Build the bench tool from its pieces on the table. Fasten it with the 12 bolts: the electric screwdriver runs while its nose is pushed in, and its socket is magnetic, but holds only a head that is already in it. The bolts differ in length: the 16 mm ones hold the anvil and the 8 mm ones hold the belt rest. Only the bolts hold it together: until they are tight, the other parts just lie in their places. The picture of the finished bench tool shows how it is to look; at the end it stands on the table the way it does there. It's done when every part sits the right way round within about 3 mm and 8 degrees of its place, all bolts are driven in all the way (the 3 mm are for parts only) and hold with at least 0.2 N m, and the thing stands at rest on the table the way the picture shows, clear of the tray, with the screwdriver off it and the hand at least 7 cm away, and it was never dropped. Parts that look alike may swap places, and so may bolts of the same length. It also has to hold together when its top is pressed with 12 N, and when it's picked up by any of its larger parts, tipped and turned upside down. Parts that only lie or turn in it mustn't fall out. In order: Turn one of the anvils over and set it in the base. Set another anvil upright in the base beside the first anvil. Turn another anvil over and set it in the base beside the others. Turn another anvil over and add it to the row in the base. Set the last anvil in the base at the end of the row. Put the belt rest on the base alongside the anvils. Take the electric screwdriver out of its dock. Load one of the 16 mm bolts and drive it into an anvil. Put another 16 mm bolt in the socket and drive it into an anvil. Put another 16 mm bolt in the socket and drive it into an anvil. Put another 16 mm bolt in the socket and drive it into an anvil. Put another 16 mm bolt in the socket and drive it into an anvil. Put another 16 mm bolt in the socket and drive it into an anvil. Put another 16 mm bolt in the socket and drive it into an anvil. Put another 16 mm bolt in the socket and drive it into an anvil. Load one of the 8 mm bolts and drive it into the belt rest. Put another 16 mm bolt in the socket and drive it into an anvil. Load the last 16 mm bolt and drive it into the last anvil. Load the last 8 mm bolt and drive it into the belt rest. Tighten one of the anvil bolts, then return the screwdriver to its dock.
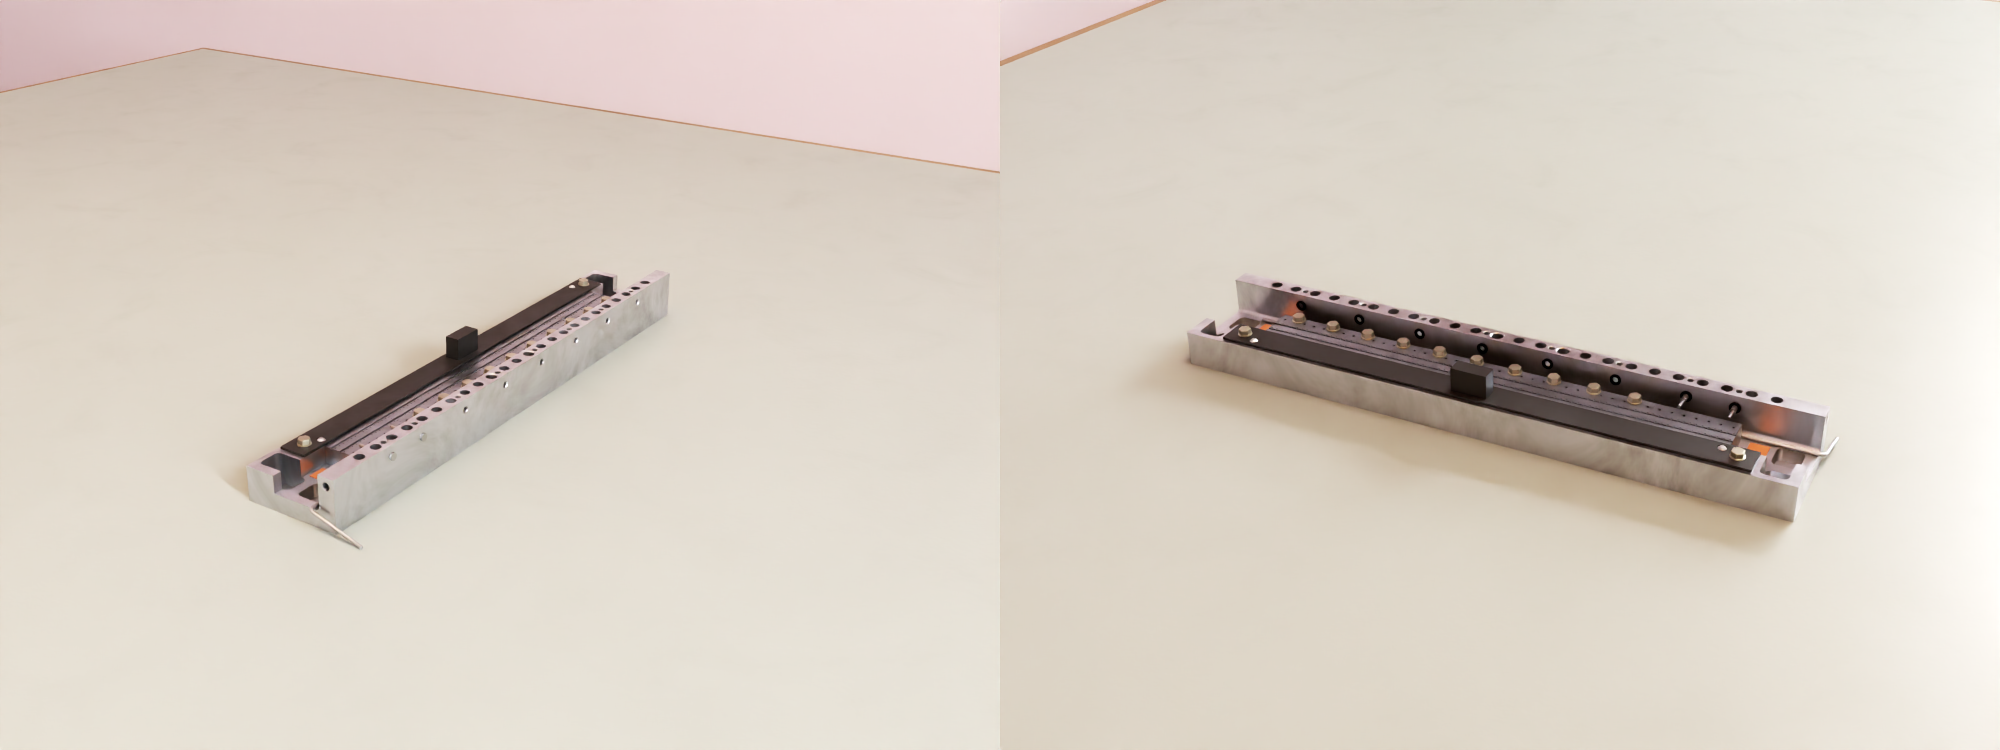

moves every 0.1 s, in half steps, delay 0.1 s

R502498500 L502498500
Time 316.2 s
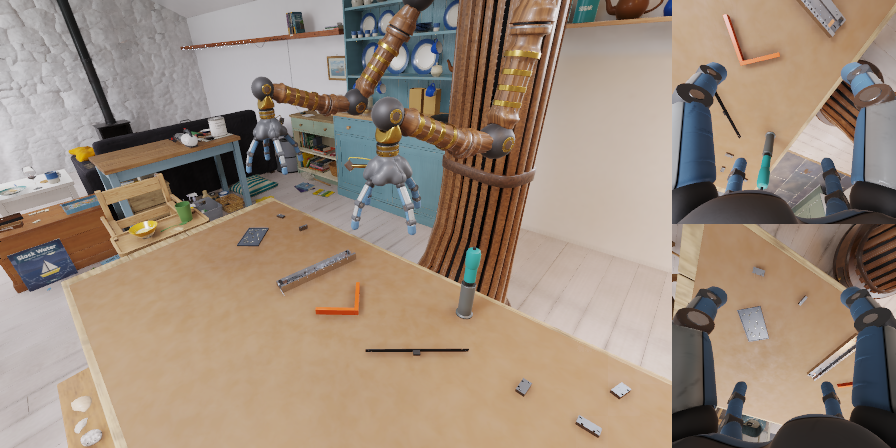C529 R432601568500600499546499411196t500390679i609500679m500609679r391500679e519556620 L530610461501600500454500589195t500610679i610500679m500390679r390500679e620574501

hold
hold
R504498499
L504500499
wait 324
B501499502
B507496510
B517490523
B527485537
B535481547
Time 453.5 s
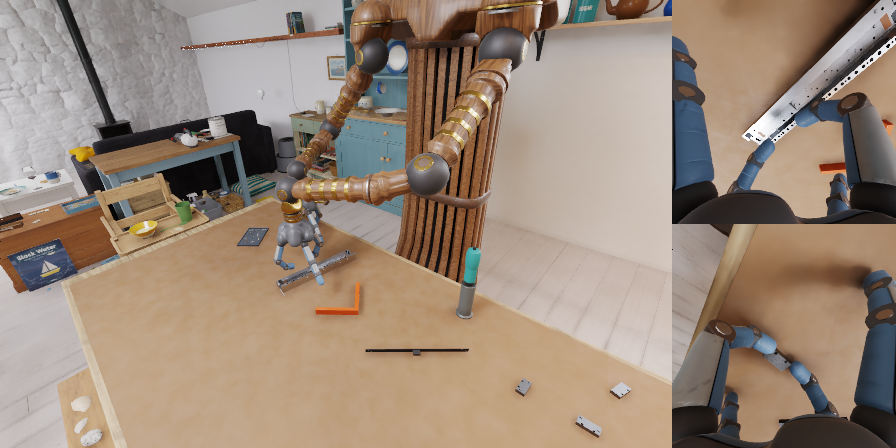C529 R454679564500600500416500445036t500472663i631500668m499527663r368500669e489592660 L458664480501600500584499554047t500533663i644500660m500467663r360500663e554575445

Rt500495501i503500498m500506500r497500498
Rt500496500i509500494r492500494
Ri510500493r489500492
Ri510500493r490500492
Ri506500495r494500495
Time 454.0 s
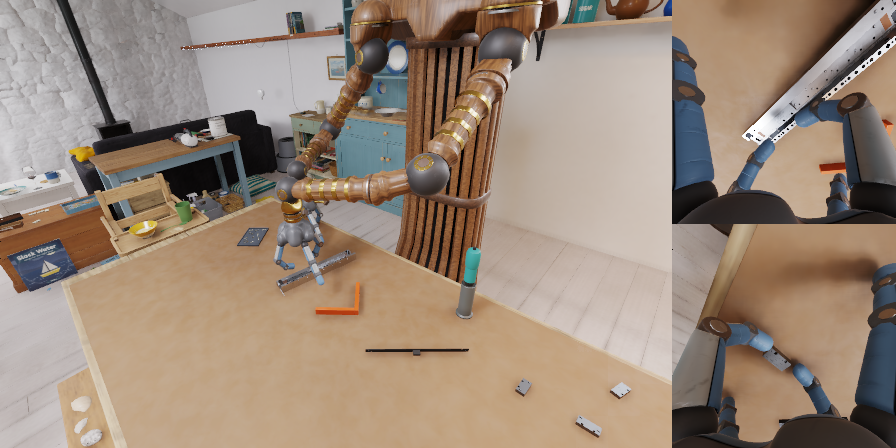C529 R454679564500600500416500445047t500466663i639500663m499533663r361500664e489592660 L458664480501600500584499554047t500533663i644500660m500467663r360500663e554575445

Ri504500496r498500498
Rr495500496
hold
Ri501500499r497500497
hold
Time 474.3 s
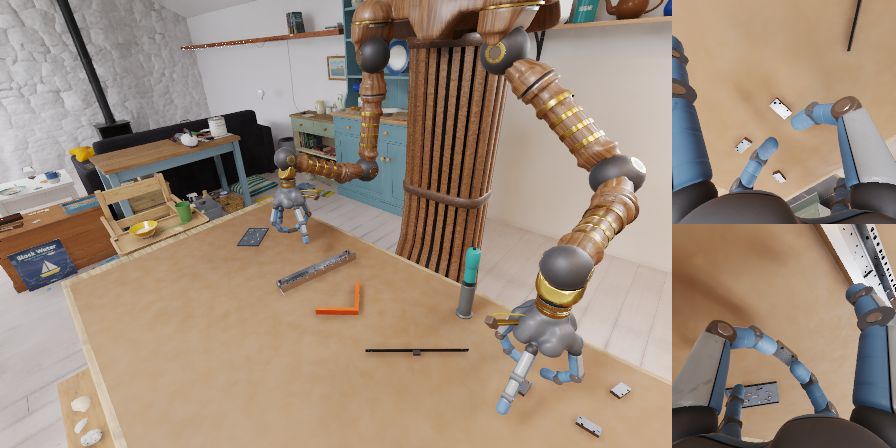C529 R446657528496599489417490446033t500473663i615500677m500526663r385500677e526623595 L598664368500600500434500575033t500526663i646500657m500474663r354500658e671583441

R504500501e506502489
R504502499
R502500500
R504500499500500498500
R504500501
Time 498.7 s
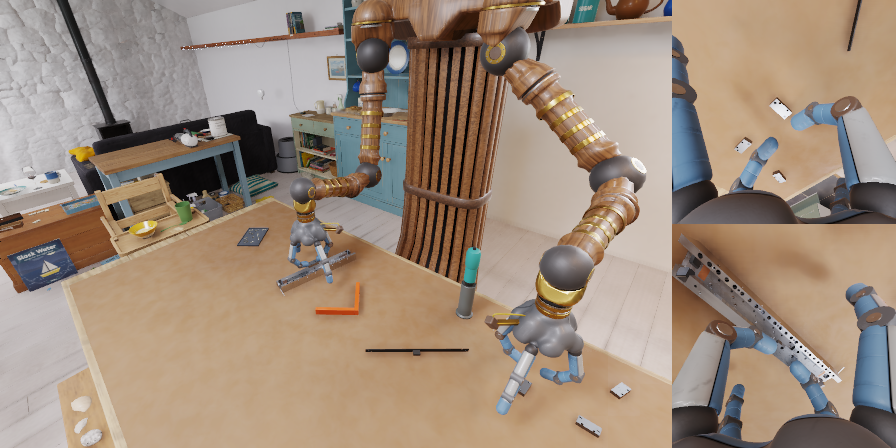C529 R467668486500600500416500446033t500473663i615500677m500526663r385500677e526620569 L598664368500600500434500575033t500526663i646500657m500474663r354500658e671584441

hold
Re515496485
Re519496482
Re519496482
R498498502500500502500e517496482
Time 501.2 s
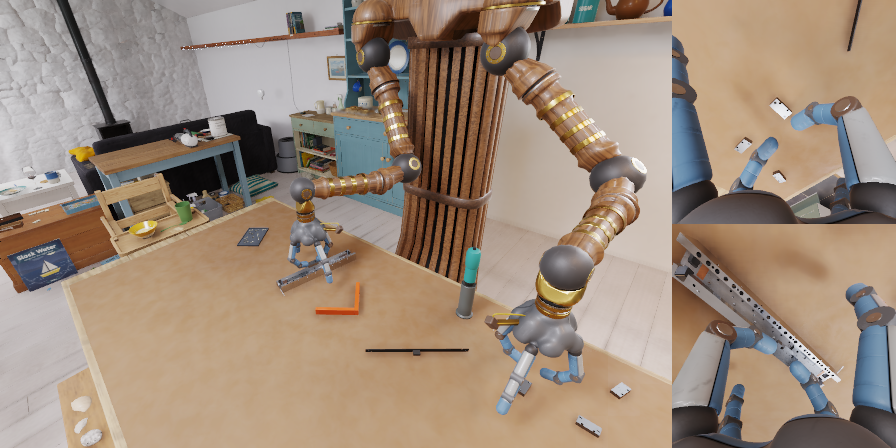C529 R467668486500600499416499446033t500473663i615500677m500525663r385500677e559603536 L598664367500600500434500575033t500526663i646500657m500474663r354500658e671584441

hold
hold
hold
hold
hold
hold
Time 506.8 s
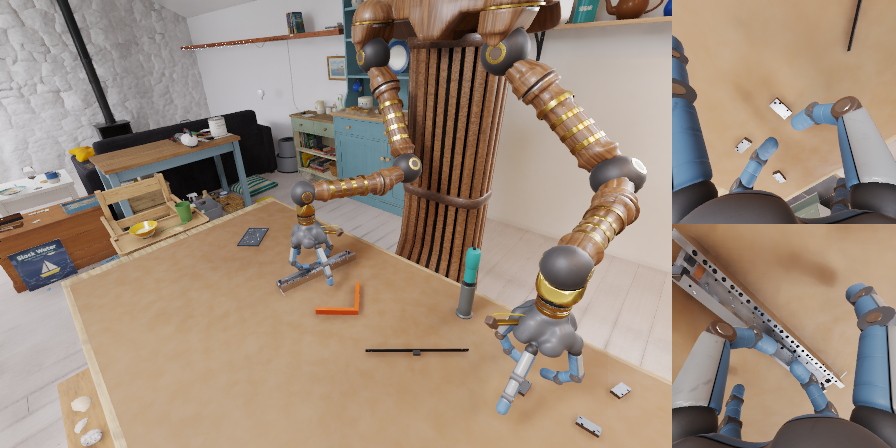C529 R467672486500600500417500445033t500473663i615500677m500525663r385500677e559603536 L598664368500600500434500575033t500526663i646500657m500474663r354500658e671584441

R500514502
R498512502
R497506503
R497504503
R497502503
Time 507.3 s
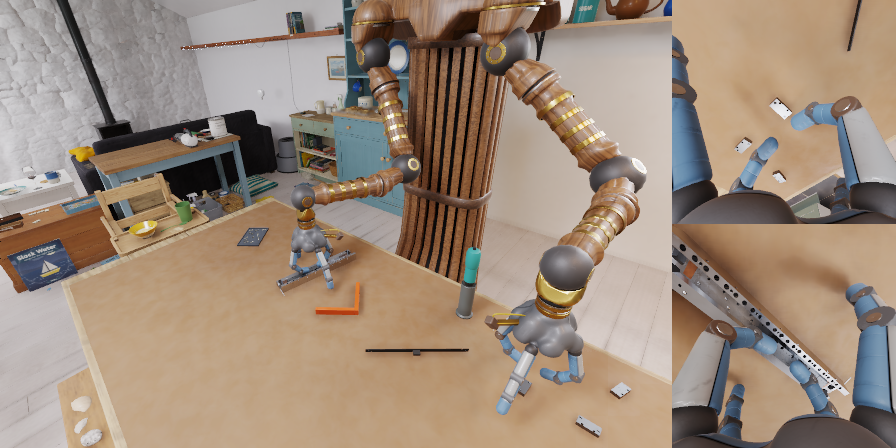C529 R467675486500600500416500445033t500473663i615500677m500525663r385500677e558604537 L598664368500600500434500575033t500526663i646500657m500474663r354500658e671584441

R497502505
R499502504
hold
hold
hold
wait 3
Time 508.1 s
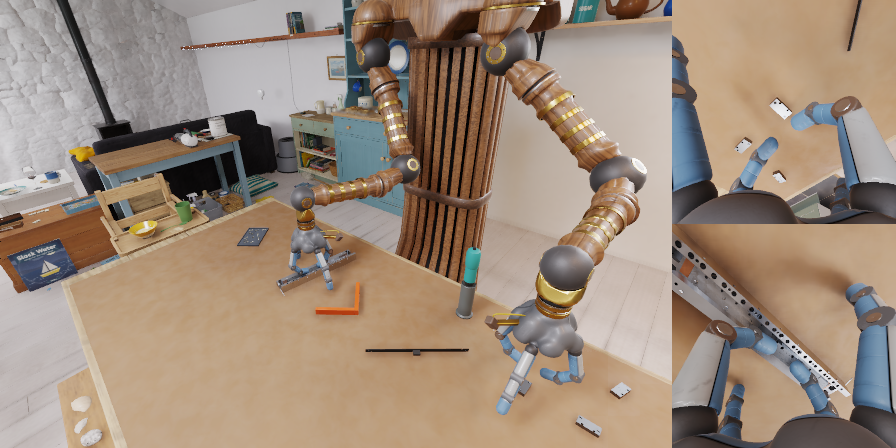C529 R466676486500600499416500445033t500473663i615500677m500525663r385500677e557604537 L598664367500600500434500575033t500526663i646500657m500474663r354500658e671584441

R498500502t500507495m500489493
Rt500502499m500496498
Rt500499500m500501500
Rm500502500
Rt500498500m500503500
Rt500497500m500504500
Rt500494500i507500497m500508500r493500497
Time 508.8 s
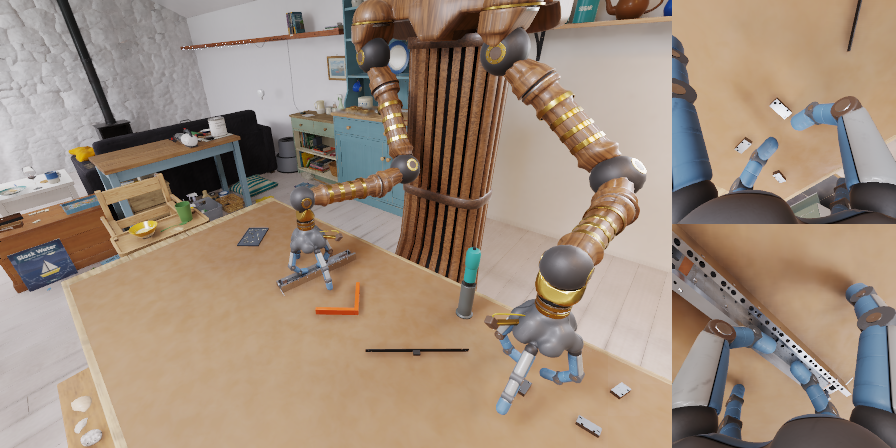C529 R466676486500600500416500445036t500471663i615500677m500527663r385500677e557604537 L598664368500600500434500575033t500526663i646500657m500474663r354500658e671584441

Rt500496500i516500492r484500492
Ri522500488m500504500r478500488
Ri519500488r481500487
Ri514500489r486500489
Ri509500493r491500493
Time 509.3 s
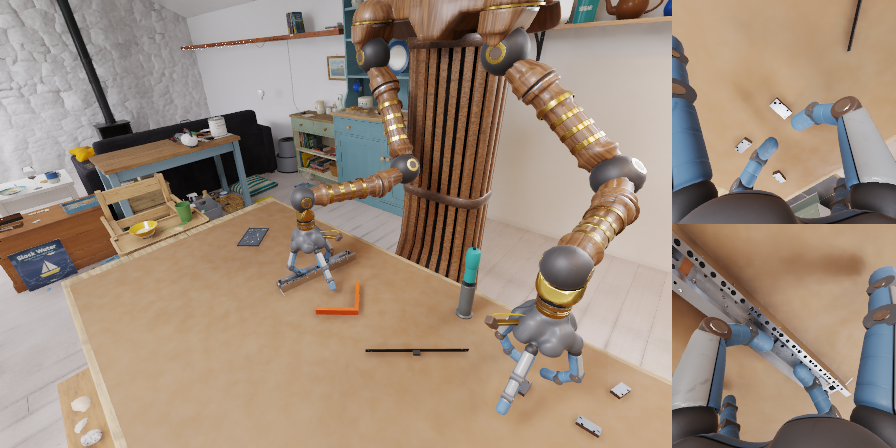C529 R466676486500600500416500445047t500467663i638500664m500533663r362500664e557604537 L598664368500600500434500575033t500526663i646500657m500474663r354500658e671584441

R501498504i506500495
R501488504r497500498e502492489
R500478502i501500499
R500464500
R500456502t500499500
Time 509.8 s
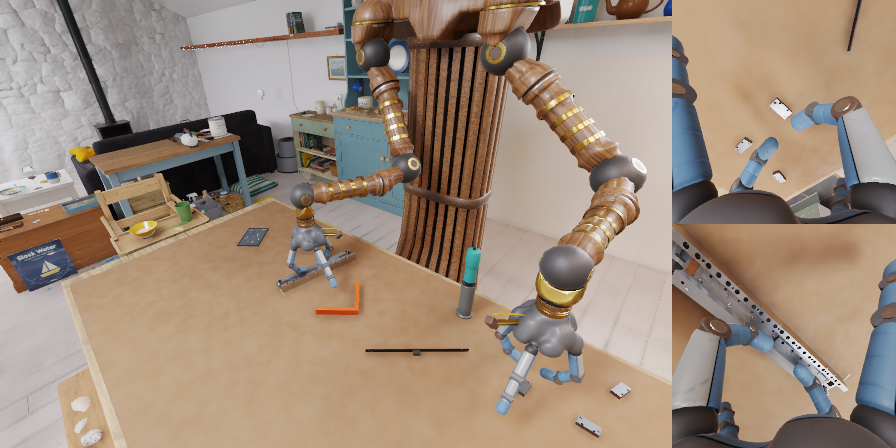C529 R466674486500600499416500445047t500467663i645500658m500533663r354500657e558603536 L598664367500600500434500575033t500526663i646500657m500474663r354500658e671584441

R500460502
R500470502
R500484502
hold
hold
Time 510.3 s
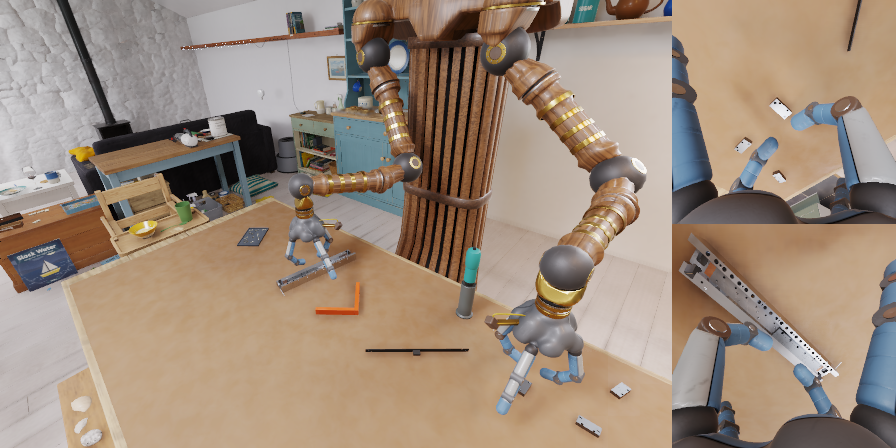C529 R466665486500600499417500445048t500466663i646500658m500533663r355500658e559602534 L598664368500600500434500575033t500526663i646500657m500474663r354500658e671584441

hold
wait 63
L498506500
L496524499
L493538497498502500500
L495540497
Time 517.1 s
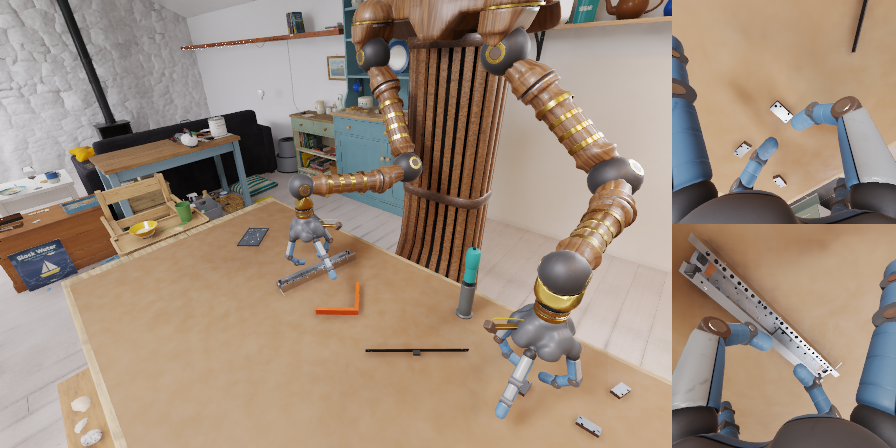C529 R466665486500600499417500445048t500466663i646500658m500533663r355500658e558602534 L597668367500600501434500575033t500526663i646500657m500474663r354500658e670584441

L496536499
L496534501e485506495
L498528502
L501520504
L499514504
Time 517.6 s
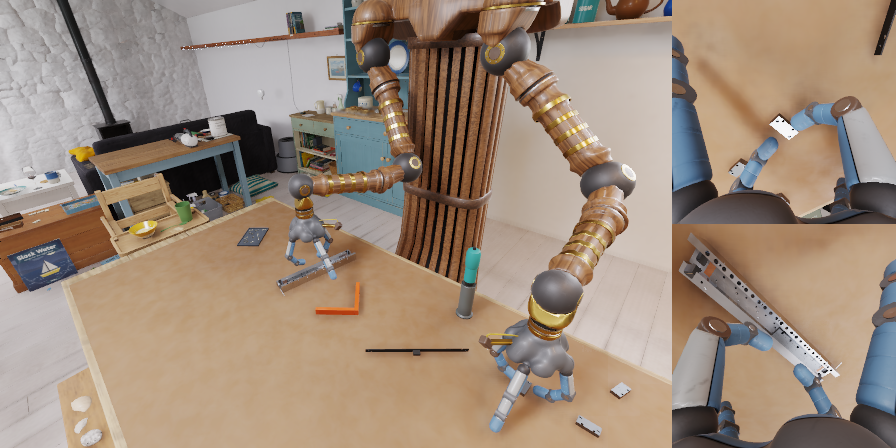C529 R466665486500600500417500445048t500466663i646500658m500533663r355500658e559602534 L596678366500600500435500576033t500526663i646500657m500474663r354500658e666587441

hold
L500498502
hold
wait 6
Lt500497500m500503500
Lt500495500m500505500
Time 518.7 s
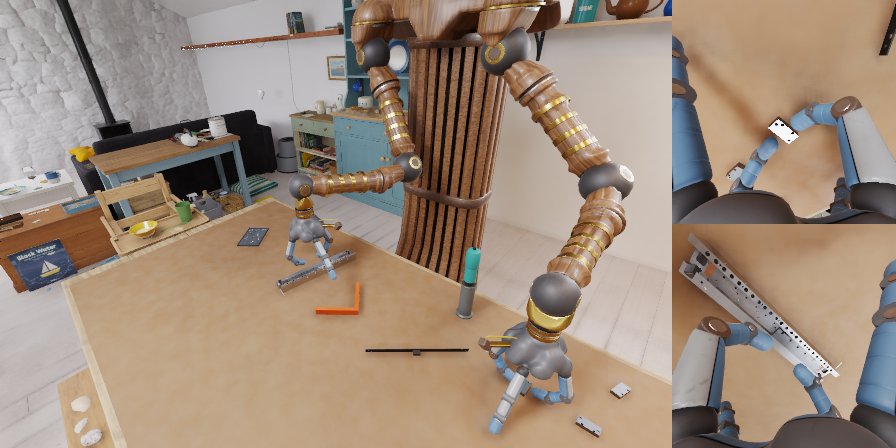C529 R466665486500600500417500445048t500466663i646500658m500533663r355500658e559602534 L596679366500600500435500576033t500526663i646500657m500474663r354500658e666588442

Lt500495500
Lt500495500m500505500
Lt500495500m500505500
Lt500495500m500505500
Lt500495500m500505500
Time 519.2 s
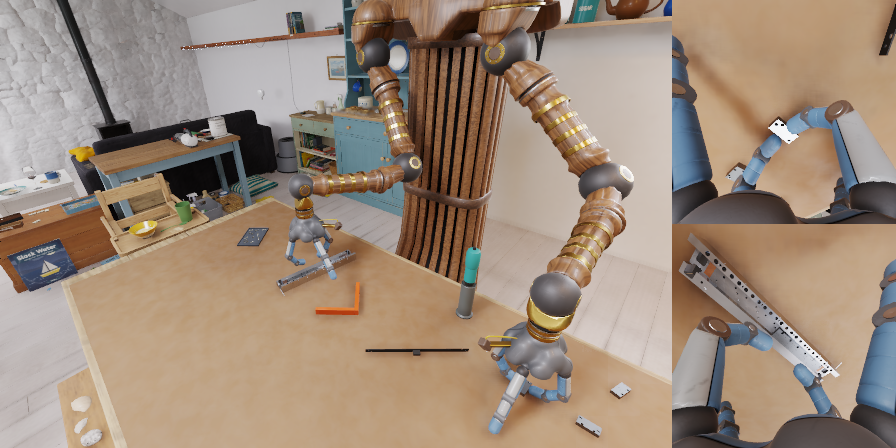C529 R466665486500600500417500445048t500466663i646500658m500533663r355500658e559602534 L596679366500600500435500576017t500518663i646500657m500481663r354500658e666588442

Lt500500499m500505500
Lt500498498i499500501m500504497r501500501
Lt500496497i495500504m500505495r504500503
Li494500505m500505496r505500504
Lt500495498i494500505r505500504
Lt500496498i494500505r506500505
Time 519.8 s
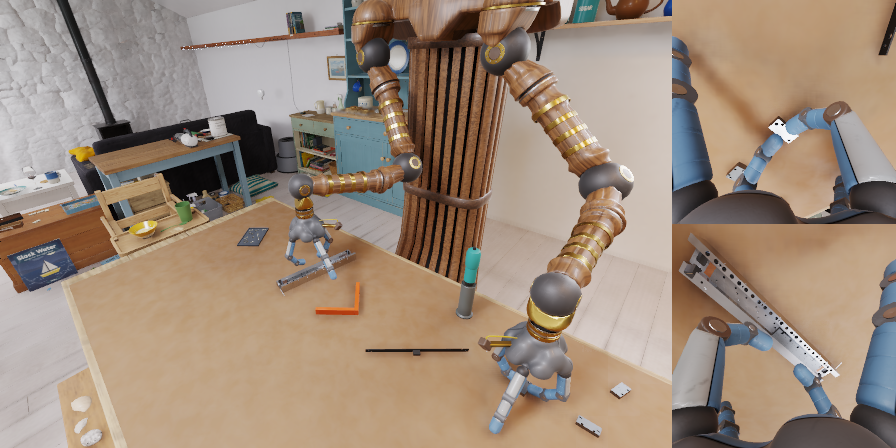C529 R466665486500600500417500445048t500466663i646500658m500533663r355500658e559602534 L596679366500600500435500576013t500516663i642500661m500484662r358500661e666588442

L500500502
Li496500503r504500503
Li498500501
Lr502500501
hold
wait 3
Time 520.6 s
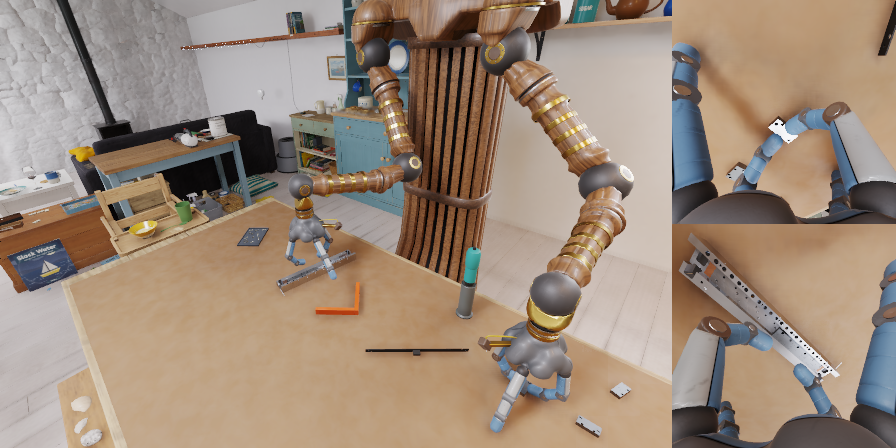C529 R466665486500600499417500445048t500466663i646500658m500533663r355500658e559602534 L596679366500600500435500576013t500516663i635500666m500483663r365500666e666588442

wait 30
Re490508508
R498498502e478524529
Re468532542
Re466532544
Re464530542
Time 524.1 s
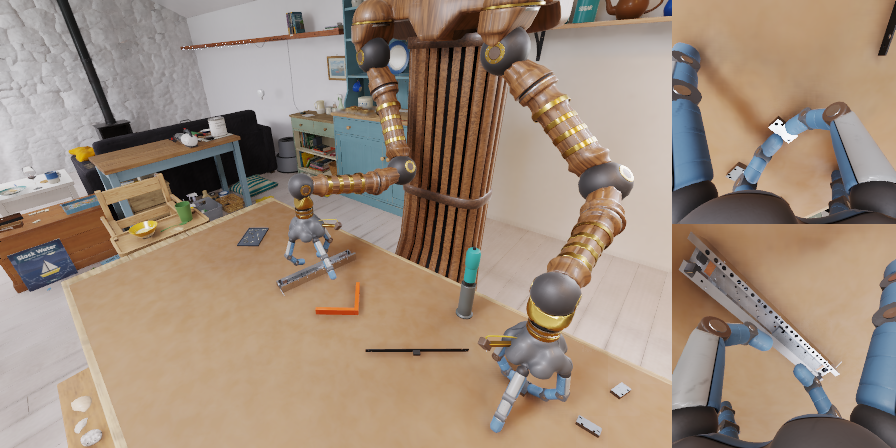C529 R466665486500600500416500445048t500466663i646500658m500533663r355500658e555607540 L596679366500600500435500576013t500516663i635500666m500483663r365500666e666588442

Re464528540
Re465524536
Re464520534
Re466516532
Re467514529
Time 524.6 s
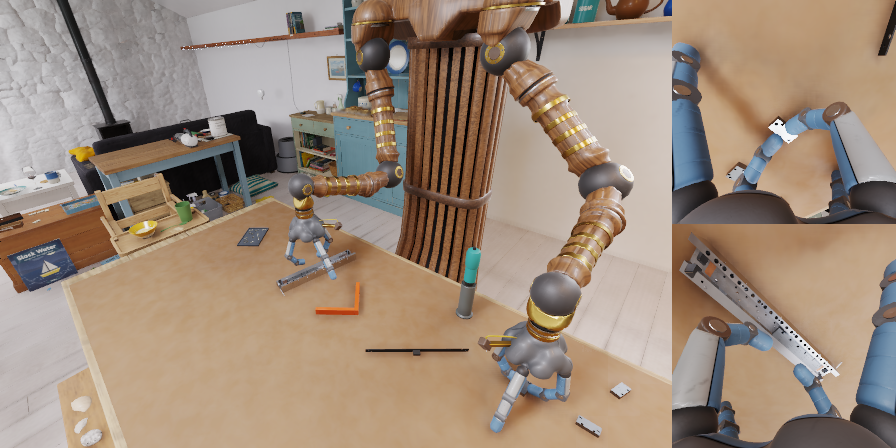C529 R466665486500600500416500445048t500466663i646500658m500533663r355500658e545614551 L596679366500600500435500576013t500516663i635500666m500483663r365500666e666588442

Re467514527
Re469512525
Re472508522
Re474506520
Re479504515
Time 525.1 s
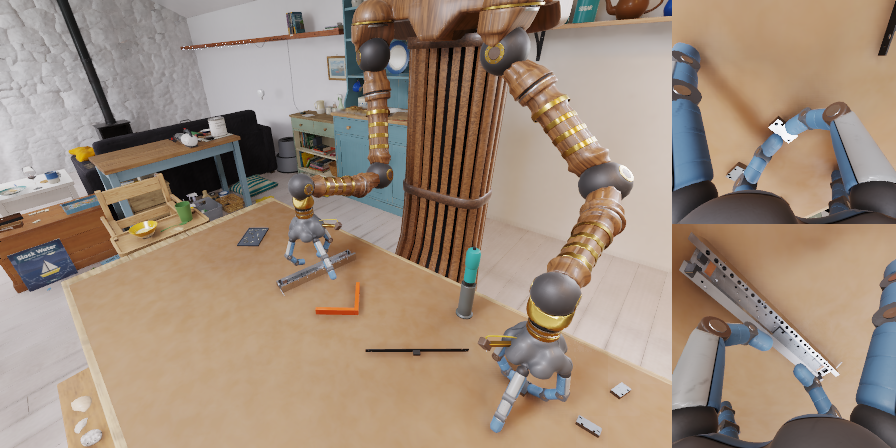C529 R466665486500600500416500445048t500466663i646500658m500533663r355500658e537618559 L596679366500600500435500576013t500516663i635500666m500483663r365500666e666588442

hold
hold
hold
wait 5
R502498502
R502498500
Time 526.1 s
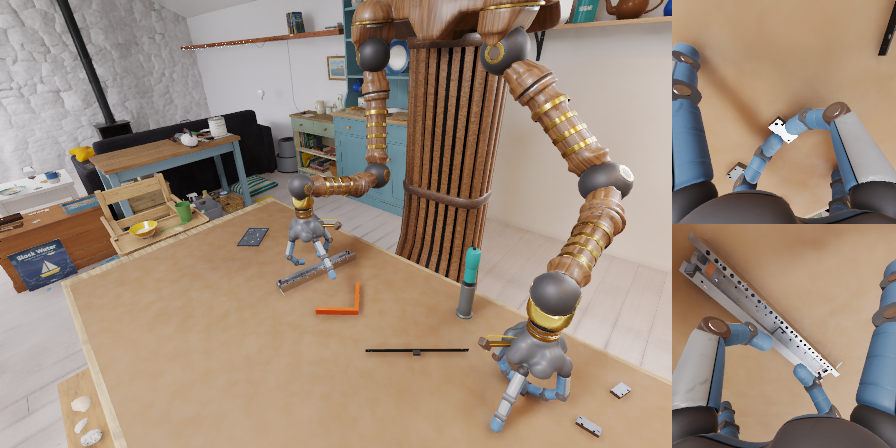C529 R466665486500600500417500445048t500466663i646500658m500533663r355500658e534618562 L596679366500600500435500576013t500516663i635500666m500483663r365500666e666588442

R502498498498500498500
R501498496
R501498496498498498500
R500496492495498497500e493498495
R502494489495498497500
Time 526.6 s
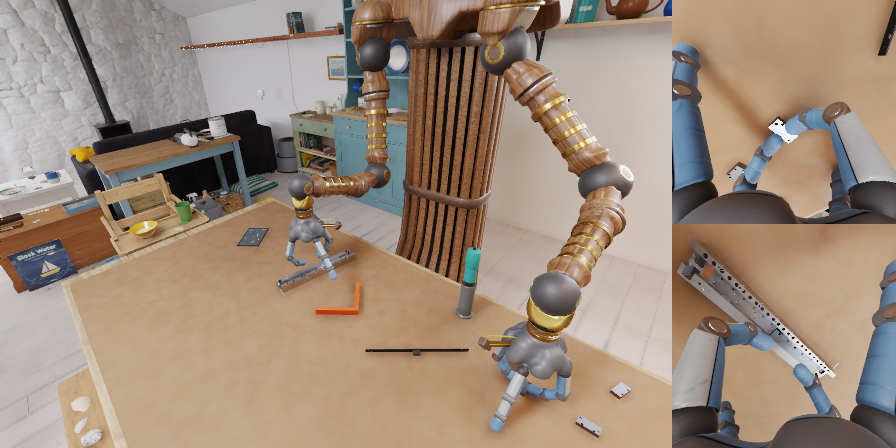C529 R467665485501600498417500444048t500466663i646500658m500533663r355500658e534618561 L596679366500600500435500576013t500516663i635500666m500483663r365500666e666588442

R502494489495496497500
R503494485493496495500e491498494
R503494483493496495500
R501492484493496495500e488498492
R502490481491496496500
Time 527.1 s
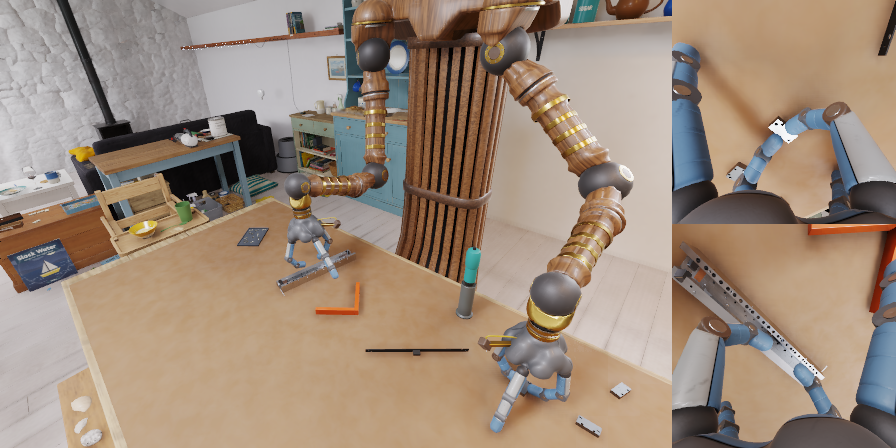C529 R467664481505600494419500442048t500466663i646500658m500533663r355500658e532618560 L596679366500600500435500576013t500516663i635500666m500483663r365500666e666588442

R502490481491496496500e488496492
R502488479491496494500
R501488477491496494500e483496489
R501486477491494494500
R499486478489494494500e482496492
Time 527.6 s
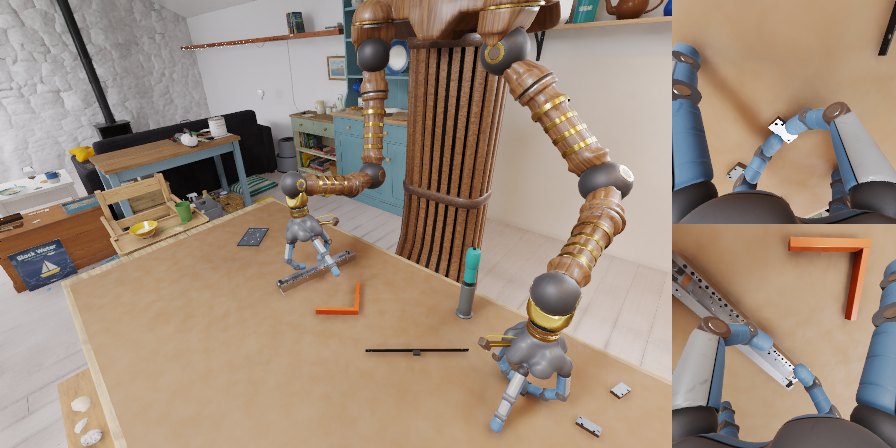C529 R468660473511598486421500438048t500466663i646500658m500533663r355500658e529617558 L596679366500600500435500576013t500516663i635500666m500483663r365500666e666588442

R501484475488494492500e480496494
R499482476488494492500
R499480476486494493500e480494492
R499480476486494493500e475494497
R497480478486494493500e475494497
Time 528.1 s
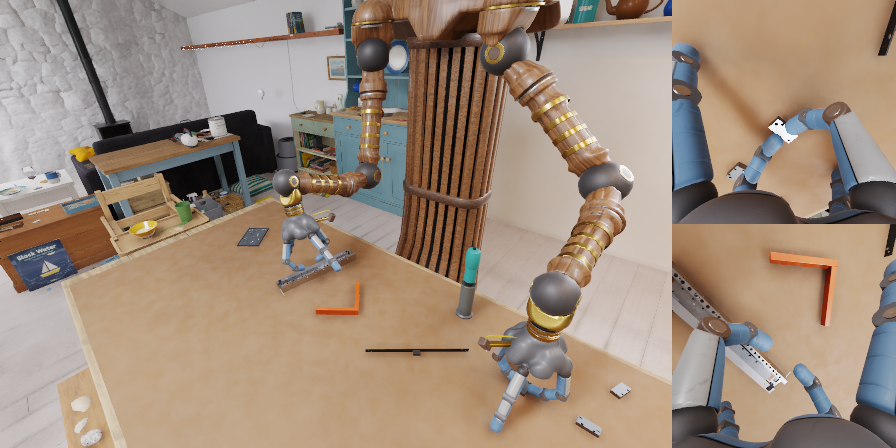C529 R468656466519595476425498434048t500466663i646500658m500533663r355500658e524616556 L596679366500600500435500576013t500516663i635500666m500483663r365500666e666588442

R497478476486492493500e474494493
R497476478486492493500e474494493
R496474480486492493500e472494496
R494474481486492493500e471494498
R492474483486494491500e469494498
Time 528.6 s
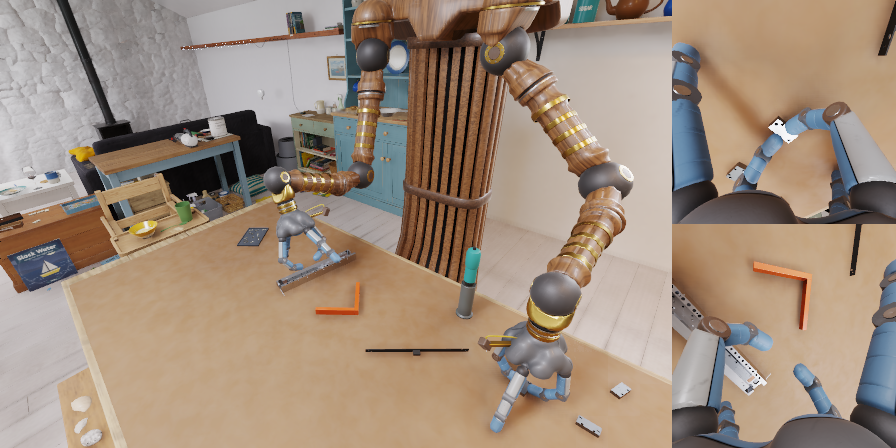C529 R468649458527590467430495429048t500466663i646500658m500533663r355500658e517615556 L596679366500600500435500576013t500516663i635500666m500483663r365500666e666588442

R493474485486494491500e469492498
R493472487486492493500e469492500
R492472490486492493500e468492503
R490474492486492491500e466492503
R491474494486492491500e464492506
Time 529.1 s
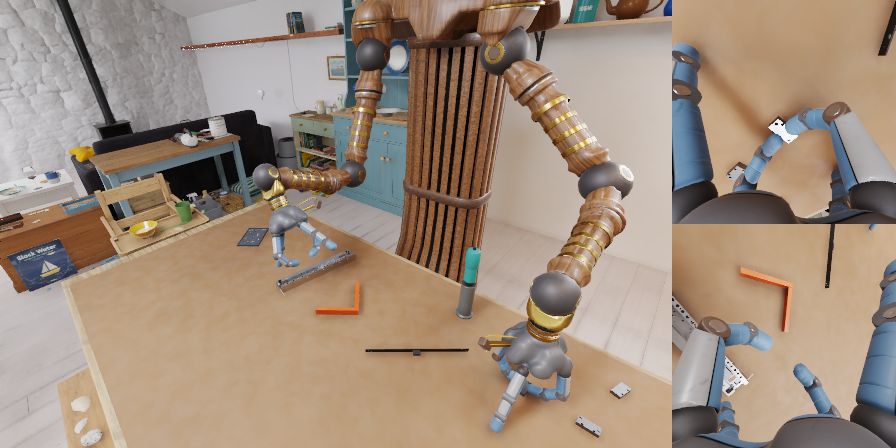C529 R466642454536583458435491425048t500466663i646500658m500533663r355500658e509613556 L596679366500600500435500576013t500516663i635500666m500483663r365500666e666588442

R489472498488492492500e465492507
R488474501488492490500e465492507
R488476502488494490500e466492511
R487476507488494490500e464494514
R486474509488492490500e464492516
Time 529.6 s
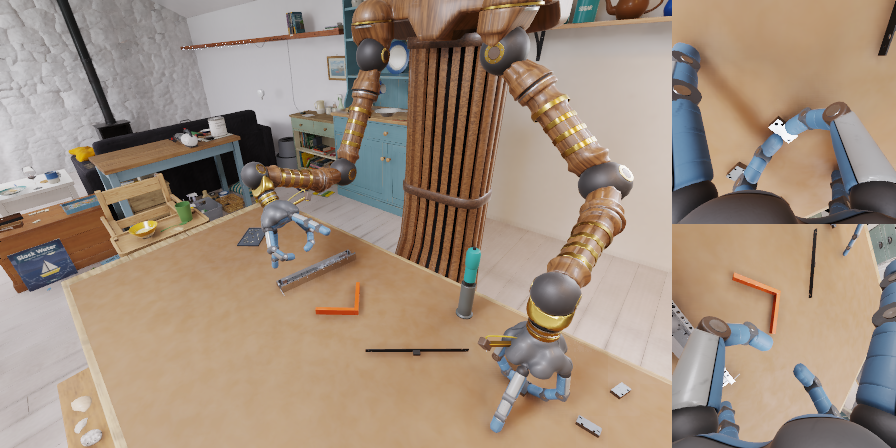C529 R463635453546575452439487422048t500466663i646500658m500533663r355500658e500611559 L596679366500600500435500576013t500516663i635500666m500483663r365500666e666588442

R486476511488492490500e464492516
R487478515488494490500e465492520
R486480519490494490500e466492522
R484480522490494490500e466490522
R485484524492494490500e466490524
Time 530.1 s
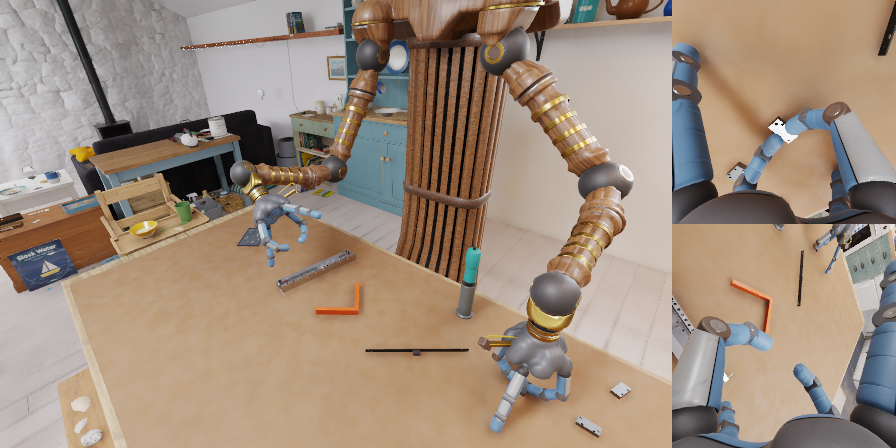C529 R460629456555566448443484419048t500466663i646500658m500533663r355500658e491610565 L596679366500600500435500576013t500516663i635500666m500483663r365500666e666588442

R485484526492496490500e467492525
R485484528492496490500e469492529
R484486530491496488500e469492529
R484488532491496488500e470492531
R485490536492496490500e472492532
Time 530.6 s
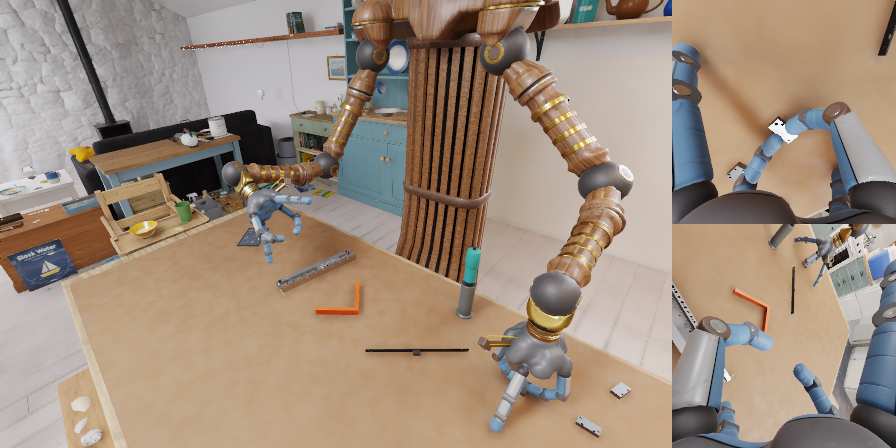C529 R456625462563556446445483418048t500466663i646500658m500533663r355500658e484608573 L596679366500600500435500576013t500516663i635500666m500483663r365500666e666588442

R486490538494498489500e475490534
R486492538493498487500e476490534
R486492540493498487500e476492534
R484494540493498487500e478492533
R484494542493500487500e479492535
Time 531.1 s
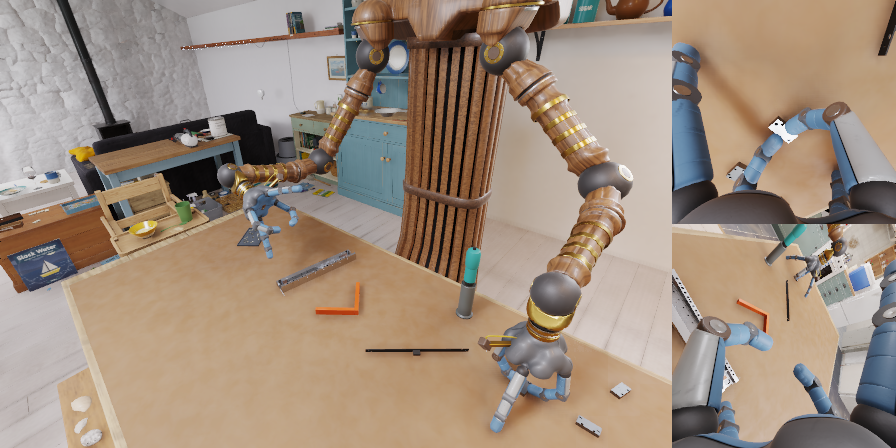C529 R452622472569545444444484419048t500466663i646500658m500533663r355500658e478607583 L596679366500600500435500576013t500516663i635500666m500483663r365500666e666588442

R486494542495500487500e481492537
R487496544495500487500e483492534
R487496544495500487500e485492534
R487496544496502489500e487492535
R486498542496502489500e487492535
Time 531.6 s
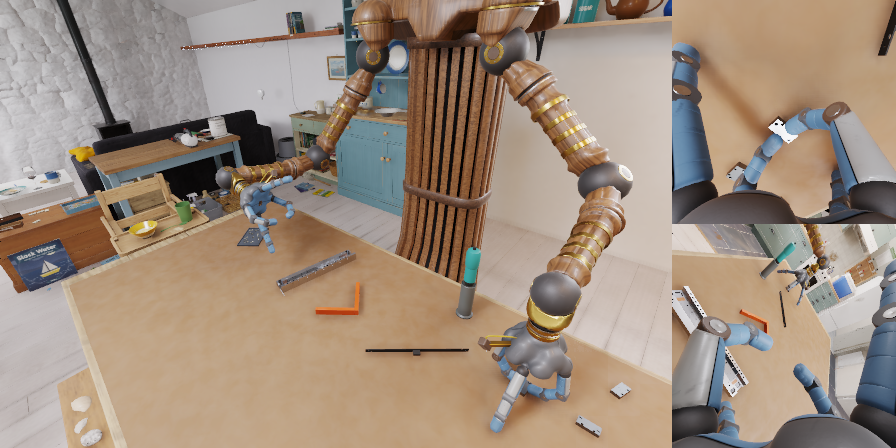C529 R448621483573533441442487420048t500466663i646500658m500533663r355500658e474606593 L596679366500600500435500576013t500516663i635500666m500483663r365500666e666588442

R488498541495502487500e489492533
R489498543495502487500e491492533
R490500541496502489500e493492532
R490500541496504489500e494494532
R490500539496504489500e494494530
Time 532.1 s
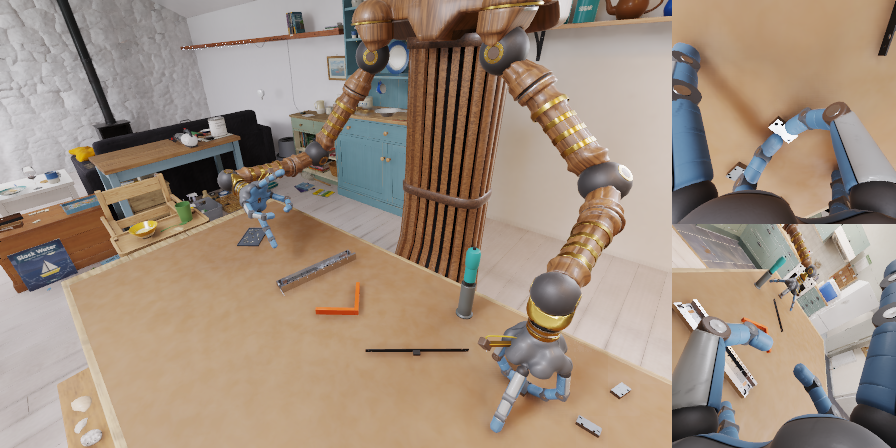C529 R445620494575522437438490422048t500466663i646500658m500533663r355500658e473605603 L596679366500600500435500576013t500516663i635500666m500483663r365500666e666588442

R490500539496504489500e494492528
R491500537496502489500e495494526
R493500536496502491500e495494526
R493500534498504490500e497494525
R493500532498504490500e499494523
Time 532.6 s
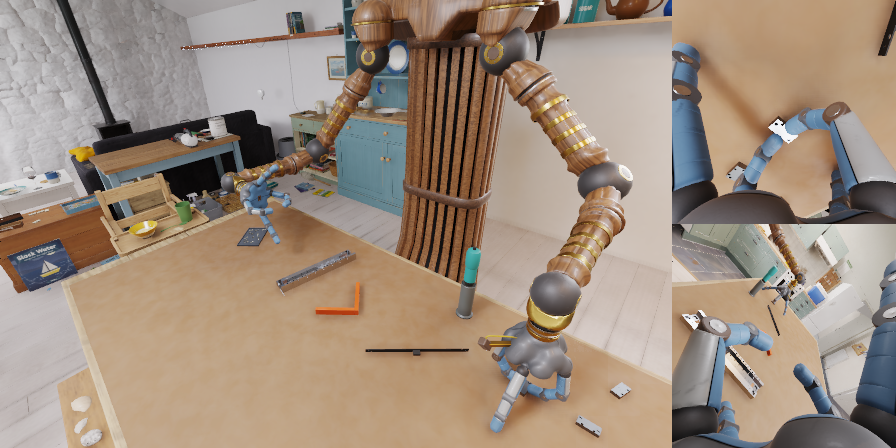C529 R442620503574513434434494425048t500466663i646500658m500533663r355500658e473604612 L596679366500600500435500576013t500516663i635500666m500483663r365500666e666588442

R494500530496504493500e498496521
R496500528496504493500
R496500528496502493500e499494516
R497500525499502494500
R495500524499504494500e497494517
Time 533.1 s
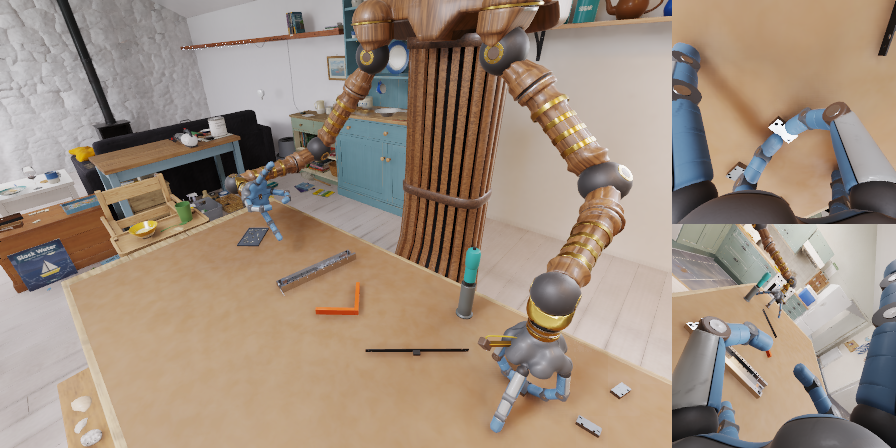C529 R440620511572505431431497428048t500466663i646500658m500533663r355500658e475604618 L596679366500600500435500576013t500516663i635500666m500483663r365500666e666588442

R498502519499502494500
R495500517497502497500e496496511
R499500515497502497500
R499498515499502496500
R500500510e497494505
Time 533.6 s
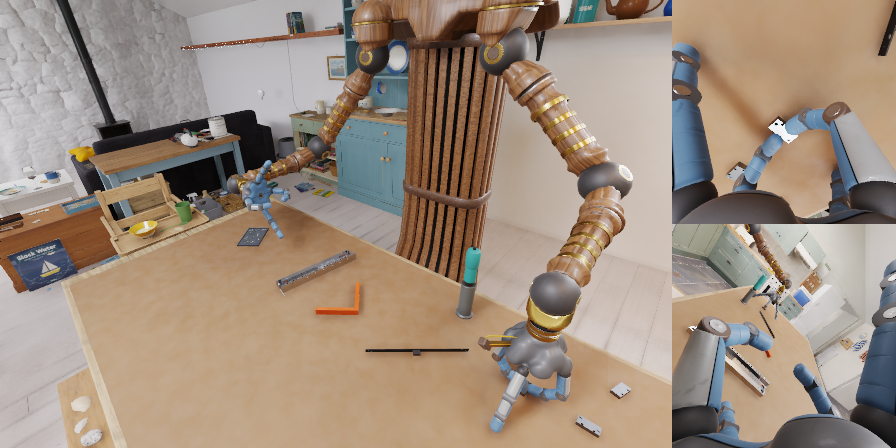C529 R439620515570501429429499430048t500466663i646500658m500533663r355500658e476603622 L596679366500600500435500576013t500516663i635500666m500483663r365500666e666588442

R499500506500500498500
R499500506
hold
R502498502
hold
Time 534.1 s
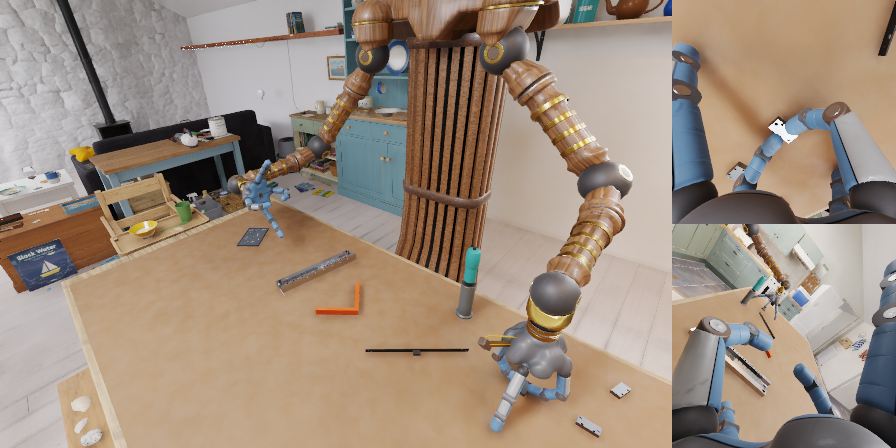C529 R439621517570500428428500430048t500466663i646500658m500533663r355500658e476603623 L596679366500600500435500576013t500516663i635500666m500483663r365500666e666588442

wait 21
Lm500506496
hold
hold
hold
hold
hold
hold
hold
hold
hold
hold
hold
hold
hold
R505498497 L498492502
R516498486 L497472505
R527500474 L492448510i499500501
R536500468e515512493 L486428513t500496497i498500502m500507495r501500501e511480485
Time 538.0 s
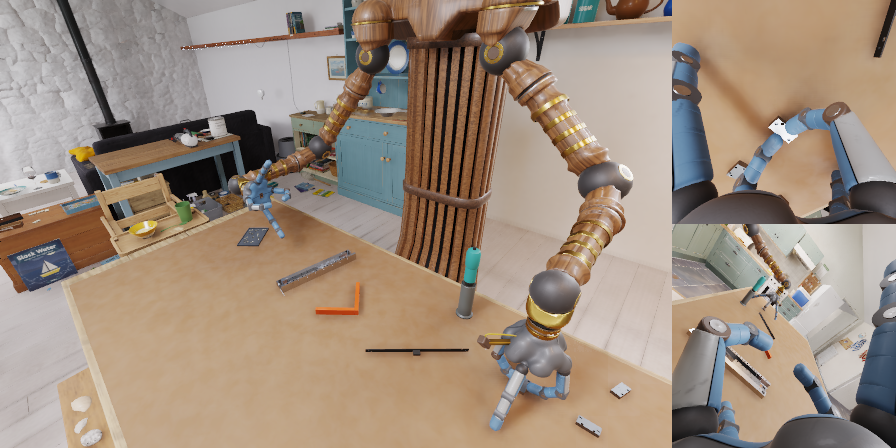C529 R440620515570500429429500430048t500466663i646500658m500533663r355500658e477604623 L596678367500600500435500576013t500516663i635500666m500484663r365500666e666587442

R538498465 L470426521t500495497i497500502m500508495r503500502
R534496468 L445438532502500500500t500495496i496500503r504500503
R527498474 L424454539504500501500t500494496i496500502m500509494r505500503
R521500481 L414466539t500493495i495500503m500510493r505500503e456500475
R514498489 L410474539502502502500m500511493r505500503
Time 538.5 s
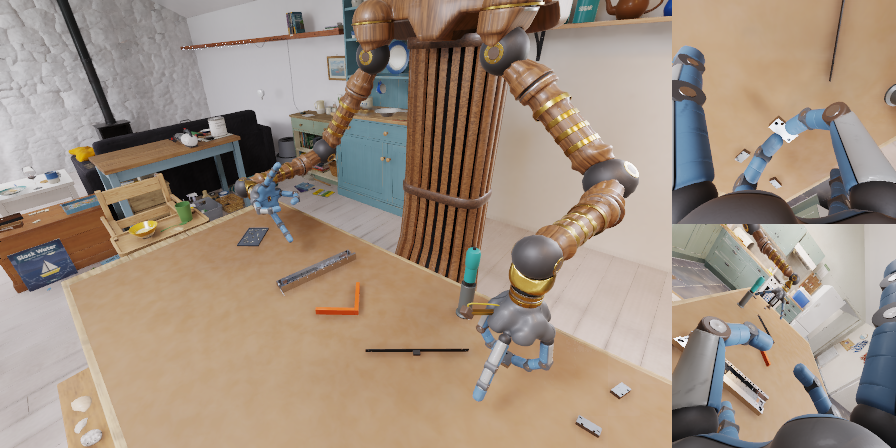C529 R449620506570500429429500430048t500466663i646500658m500533663r355500658e481607620 L584660373499600500435499576013t500516663i631500669m500484663r369500669e665585439

R507498496 L409478542t500492495i495500503m500512492r504500503e448504476
L410478546502500502500t500492494i495500503m500513491r505500503
R501498504 L411478543503500503500t500491493i495500503r505500502e442504479
L411480543503500503500i495500502m500514490r504500502
L413480541t500490492i495500502m500515489r504500502e439500480
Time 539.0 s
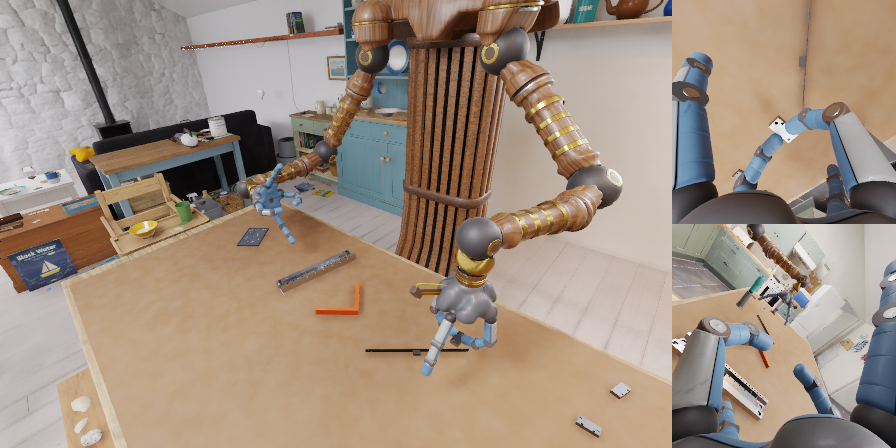C529 R451620504570500429429500430048t500466663i646500658m500533663r355500658e483608620 L559654384498600502435497576012t500516664i624500673m500484663r377500673e652586433

L414482547503500505500i495500502r504500502
L419478552508500509500r505500502e449506492
L425476563513500514500i497500502
L435474569519498521500e474520512
L440476576523498524500i498500501r501500501
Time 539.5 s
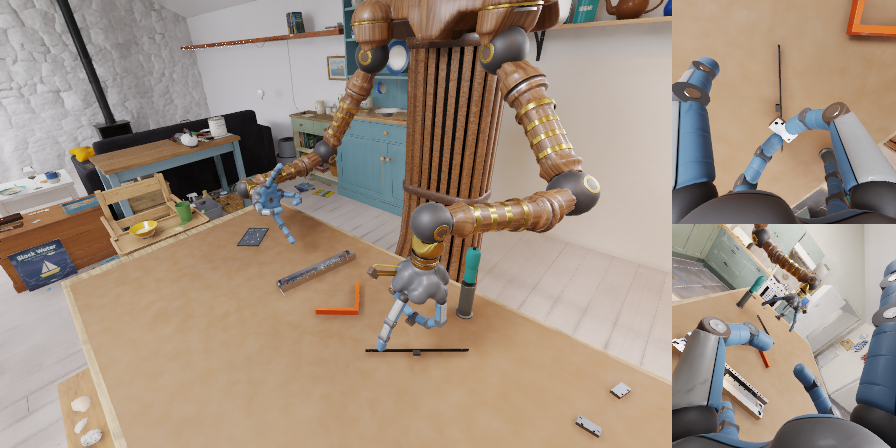C529 R451620504570500429429500430048t500466663i646500658m500533663r355500658e483608620 L535648397492599509435489575012t500516664i618500676m500484663r383500676e637588431

L445478577526498525500r501500501
L445478577526500525500e482534532
L444478575526500525500
L442478576528498525500e481530535
L443478578528498525500
